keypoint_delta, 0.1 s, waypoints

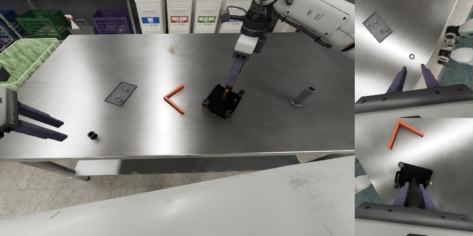R 210 337 409, 0 100 0, 48 0 88, 34. L -376 368 202, 20 97 15, 59 0 -81, 50. Camera 485, 0 83 56, 100 0 0

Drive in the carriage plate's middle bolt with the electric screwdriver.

R500507500505499509495499491 L500500500499501500499501500
